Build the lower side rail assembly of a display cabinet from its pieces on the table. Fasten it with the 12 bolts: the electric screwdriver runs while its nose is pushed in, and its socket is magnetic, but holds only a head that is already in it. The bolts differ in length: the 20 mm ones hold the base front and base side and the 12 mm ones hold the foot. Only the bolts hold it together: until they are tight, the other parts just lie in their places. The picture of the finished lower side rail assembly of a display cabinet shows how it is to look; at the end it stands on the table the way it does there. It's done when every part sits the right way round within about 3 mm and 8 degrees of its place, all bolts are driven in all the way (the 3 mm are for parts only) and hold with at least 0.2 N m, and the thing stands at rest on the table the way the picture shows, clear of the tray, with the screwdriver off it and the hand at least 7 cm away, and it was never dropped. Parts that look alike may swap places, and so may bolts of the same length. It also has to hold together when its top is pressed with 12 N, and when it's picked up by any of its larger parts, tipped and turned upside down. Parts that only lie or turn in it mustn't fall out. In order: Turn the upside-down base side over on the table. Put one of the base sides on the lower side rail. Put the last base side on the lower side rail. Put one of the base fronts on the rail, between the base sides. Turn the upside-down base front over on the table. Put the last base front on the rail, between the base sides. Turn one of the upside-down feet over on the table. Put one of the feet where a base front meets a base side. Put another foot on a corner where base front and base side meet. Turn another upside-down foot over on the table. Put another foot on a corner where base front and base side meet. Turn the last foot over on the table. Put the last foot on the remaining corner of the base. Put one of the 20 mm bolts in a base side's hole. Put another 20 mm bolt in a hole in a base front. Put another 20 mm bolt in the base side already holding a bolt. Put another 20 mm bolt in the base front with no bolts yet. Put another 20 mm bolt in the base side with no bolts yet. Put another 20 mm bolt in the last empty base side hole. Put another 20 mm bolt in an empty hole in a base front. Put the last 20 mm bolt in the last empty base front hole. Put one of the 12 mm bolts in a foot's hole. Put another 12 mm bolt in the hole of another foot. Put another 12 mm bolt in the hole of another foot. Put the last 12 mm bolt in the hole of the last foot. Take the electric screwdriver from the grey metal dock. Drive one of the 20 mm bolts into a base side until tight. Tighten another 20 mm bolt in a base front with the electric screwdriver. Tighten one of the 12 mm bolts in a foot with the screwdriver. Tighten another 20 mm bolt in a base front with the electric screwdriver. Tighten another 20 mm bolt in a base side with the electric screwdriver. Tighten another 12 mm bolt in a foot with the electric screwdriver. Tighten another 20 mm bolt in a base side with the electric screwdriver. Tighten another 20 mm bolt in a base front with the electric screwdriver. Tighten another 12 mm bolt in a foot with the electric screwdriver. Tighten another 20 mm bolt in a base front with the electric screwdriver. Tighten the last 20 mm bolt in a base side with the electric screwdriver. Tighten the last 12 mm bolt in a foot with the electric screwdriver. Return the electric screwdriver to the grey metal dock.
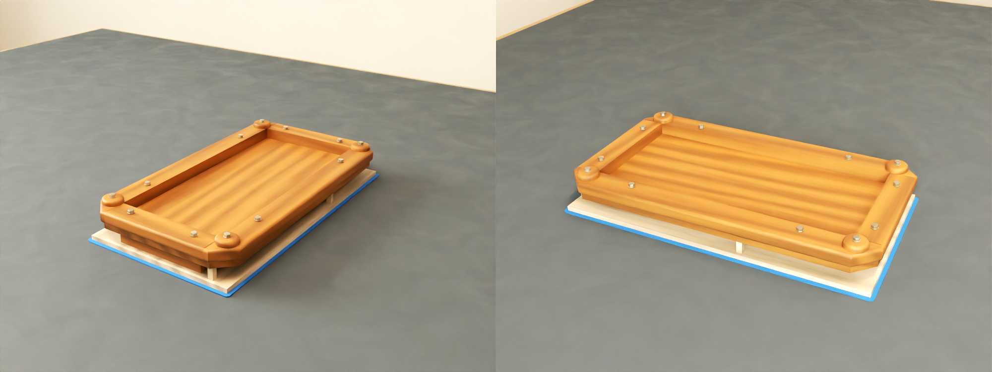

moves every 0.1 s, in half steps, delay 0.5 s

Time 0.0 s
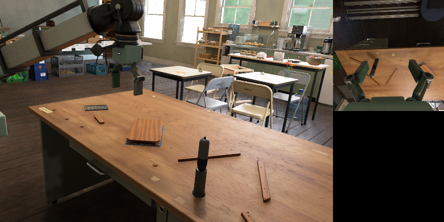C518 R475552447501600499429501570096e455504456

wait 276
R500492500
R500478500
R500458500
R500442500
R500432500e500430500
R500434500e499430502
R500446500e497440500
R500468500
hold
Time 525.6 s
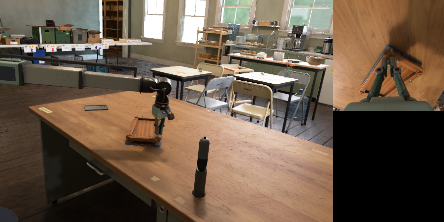C518 R499628558495599509416501446006e478570553

R500508500
hold
hold
R501502498
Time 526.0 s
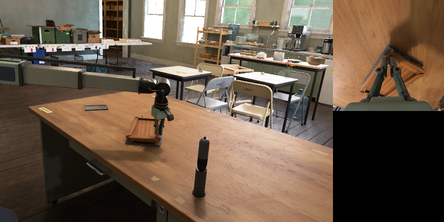C518 R500629558497599511416504446006e477571552

hold
R501502498
R501502498
R500504500
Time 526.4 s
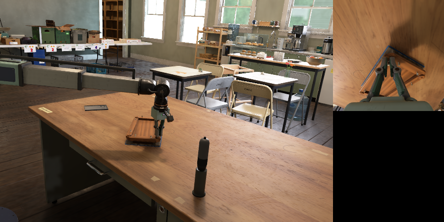C518 R500630558498599512416505446006e477572552

R500504500
R500504500
hold
R500502500
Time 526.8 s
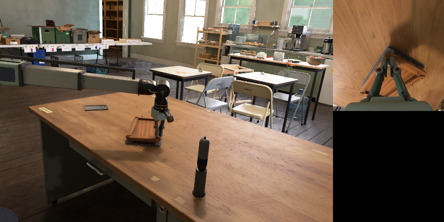C518 R500630558498599512416505446006e477572552

hold
hold
hold
hold
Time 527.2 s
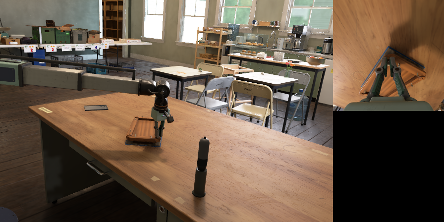C518 R500631558498599512416505446006e477573552

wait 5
R500502500
hold
R498504499
hold
R498504499
R498504499
hold
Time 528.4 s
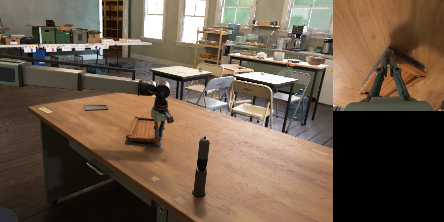C518 R500631558498599512416505446006e477573552

hold
R502502501
hold
R502502504
